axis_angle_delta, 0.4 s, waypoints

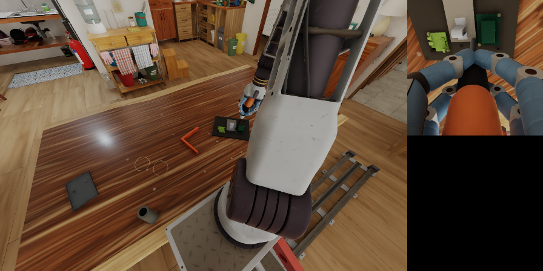R 611 -340 915, 5 18 -98, -73 -66 -16, 0, tips 20 -6 145, 18 5 146, -18 5 146, -18 -9 145. Base. Head -34 50. Camera 277 147 1373, 53 -36 -77, -56 -83 0

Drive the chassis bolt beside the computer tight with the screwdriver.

position: 0.0 -0.2 0.1; rotation: -0.47 0.73 -0.49 0.1; gripper: 0.0; thumb: -0.1 1.0 -0.4; index: 0.0 -1.7 -0.9; middle: 0.0 -1.6 -0.8; ring: 0.0 1.5 -0.7
base: 0.0 0.0 0.0
